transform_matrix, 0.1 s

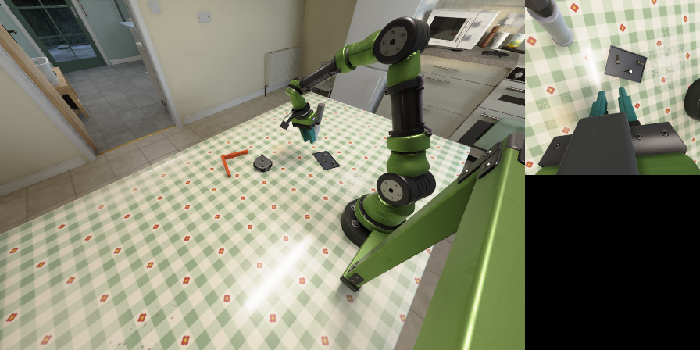R 360 -141 105, -29 -28 -92, -96 5 29, 24. Camera 38 445 547, 50 -47 -73, -69 -73 0
matrix: 0.033 -0.957 -0.288 0.360 -0.959 0.051 -0.280 -0.141 0.283 0.286 -0.916 0.105; gripper: 0.024

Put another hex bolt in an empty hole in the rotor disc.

matrix: -0.034 -0.966 -0.258 0.345 -0.907 0.138 -0.398 -0.161 0.420 0.220 -0.881 0.104
